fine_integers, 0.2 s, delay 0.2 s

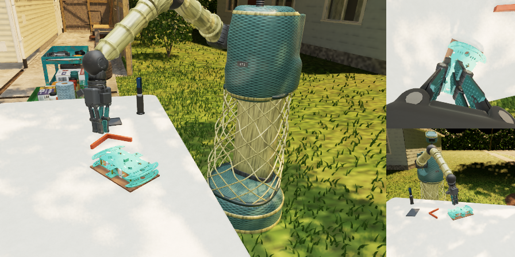R 1004 -175 167, 13 12 -98, -99 1 -13, 11. Base. Camera 1633 642 599, -77 -50 -40, -56 83 3
100356,-17483,16749,-20968,21007,-80,1109,0,0,0

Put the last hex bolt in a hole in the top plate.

96306,-27228,18581,-14942,23836,161,1109,0,2,1
